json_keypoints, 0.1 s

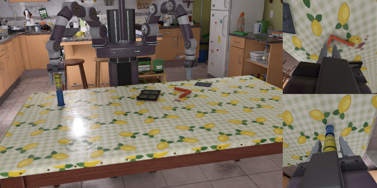R 403 -466 145, 0 1 -100, -1 -100 -1, 60. L 388 380 111, 0 0 -100, 78 -62 0, 20. Base. Camera 2035 -252 602, -93 17 -33, 19 98 -3
{"right": {"points": [403.2, -466.8, 265.3, 403.1, -426.1, 145.5, 402.6, -506.0, 145.0]}, "left": {"points": [387.8, 380.3, 230.7, 403.3, 368.1, 110.6, 372.4, 392.7, 110.7]}, "base": [0.0, 0.0, 0.000]}

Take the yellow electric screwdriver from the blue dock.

{"right": {"points": [402.7, -466.6, 256.3, 402.9, -426.2, 136.5, 402.5, -506.1, 136.1]}, "left": {"points": [387.7, 380.8, 230.6, 403.2, 368.4, 110.6, 372.2, 393.0, 110.6]}, "base": [0.0, -0.2, 0.000]}
